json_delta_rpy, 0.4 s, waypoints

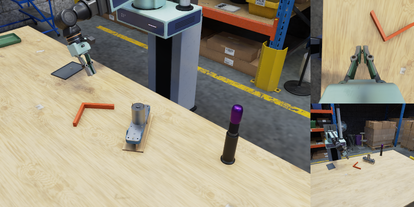R 534 147 108, -8 45 -89, 98 18 0, 6. Base. Camera 1174 1113 753, -59 -56 -58, -68 73 0

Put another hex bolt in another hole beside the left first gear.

{"arm": {"position": {"x": 13.0, "y": 175.3, "z": 32.9}, "rotation": {"roll": -20.1, "pitch": -4.0, "yaw": 17.0}, "grip": 0.00}}
